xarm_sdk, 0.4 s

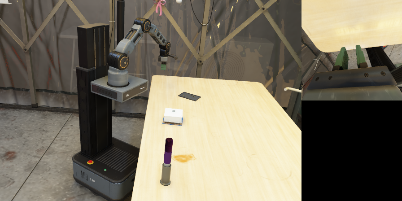R 114 513 896, 0 1 -100, 53 -85 0, 24. Base. Camera 1254 -1431 1613, -49 77 -41, 83 56 5
arm.set_servo_cartesian([114.4, 512.7, 896.0, -179.8, -0.4, 32.3])
arm.set_gripper_position(213)
base.move(0.0, 0.0, 0.0)

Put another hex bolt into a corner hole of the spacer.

arm.set_servo_cartesian([123.0, 510.0, 893.3, -179.9, -0.4, 32.3])
arm.set_gripper_position(249)
